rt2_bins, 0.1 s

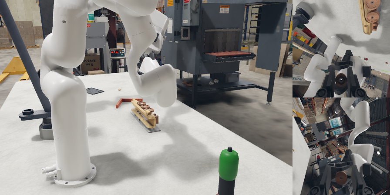R 395 -25 1043, 2 94 35, 27 -34 90, 37. L 424 23 1052, -56 -57 -60, 83 -40 -40, 22. Camera 37 -1019 1201, 34 90 -29, 94 -35 -1

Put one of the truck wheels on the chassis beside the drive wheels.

0 128 126 128 128 128 128 150 128 130 129 128 128 128 206
